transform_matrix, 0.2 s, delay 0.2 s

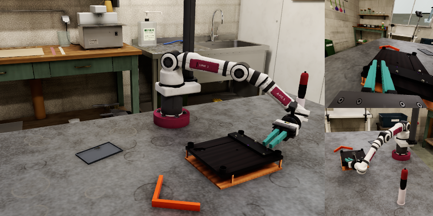R 486 142 82, 36 -92 -16, -93 -36 0, 12. Camera 1182 -538 537, -87 36 -34, 38 92 0
matrix: 0.060 -0.932 0.358 0.486 -0.153 -0.363 -0.919 0.142 0.986 0.000 -0.165 0.082; gripper: 0.012

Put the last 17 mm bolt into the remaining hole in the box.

matrix: 0.060 -0.932 0.358 0.486 -0.154 -0.362 -0.919 0.142 0.986 0.000 -0.165 0.094
